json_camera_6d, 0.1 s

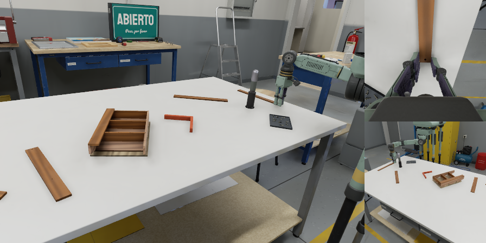R 549 -111 1424, -6 91 40, 81 -19 56, 26. Base. Camera 460, 5 -91 -40
{"arm": {"position": [0.549, -0.111, 1.424], "rotation": [-0.585, -0.356, 0.729, 0.809, -0.192, 0.556], "gripper": 0.026}, "base": [0.000, 0.000, 0.000]}

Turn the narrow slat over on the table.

{"arm": {"position": [0.552, -0.129, 1.415], "rotation": [-0.586, -0.356, 0.728, 0.809, -0.198, 0.554], "gripper": 0.025}, "base": [0.000, 0.000, 0.000]}
